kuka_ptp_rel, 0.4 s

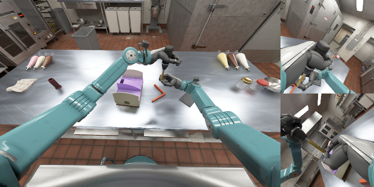R joints 46 16 -18 40 124 -84 -8, 536 -114 213, -47 86 17, 88 48 2, 0, tips 17 41 106, 19 54 107, 6 45 65. L joints 61 3 -46 77 84 -44 41, 520 -170 359, -41 -88 -24, -90 43 -3, 0, tips 15 -43 122, 21 -47 124, 5 -41 122. Torso joints 319. Base. Head 1 52. Camera 140 1 607, 62 1 -79, 1 -100 0

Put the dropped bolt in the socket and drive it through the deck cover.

R: GRIP(0.4)
L: PTP_REL {A1 -0.20, A2 0.20, A3 -0.11, A4 0.59, A5 -0.31, A6 0.08, A7 0.45}
